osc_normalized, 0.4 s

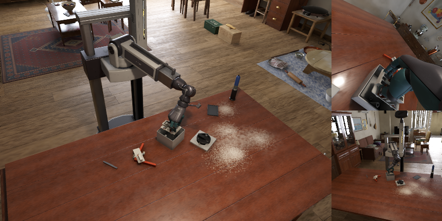R 624 102 891, -5 -3 -100, 43 -90 1, 33, tips 15 25 122, 24 73 123, 7 73 123, -8 29 64, -17 31 57. Base. Camera 1480 -469 1919, -65 38 -66, 47 88 3

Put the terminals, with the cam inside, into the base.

[0.024, -0.012, -0.079, -0.004, 0.024, -0.041, 0.61, 0.000, 0.000, 0.000, 0.000, 0.000, 0.000, 0.000, 0.000, 0.000, 0.000, 0.000, 0.000, 0.000, 0.000, 0.000, 0.000, 0.000, 0.000]
